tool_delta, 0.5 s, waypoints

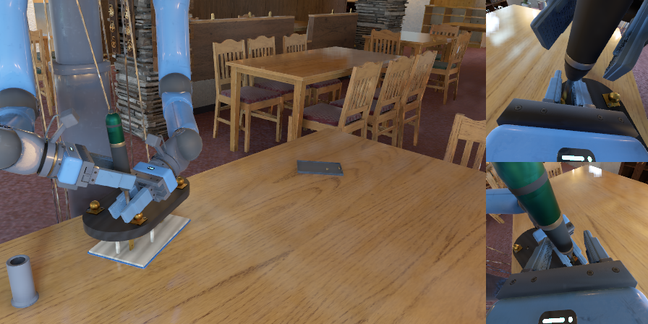R -224 360 791, 81 39 43, 47 1 -88, 62. L -229 438 778, -49 38 -79, -83 6 55, 23. Base. Camera 573, 1 38 92, 100 -3 0

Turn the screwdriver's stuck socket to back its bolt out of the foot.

R499499501500499499500 L500512496438500520500 B500500500
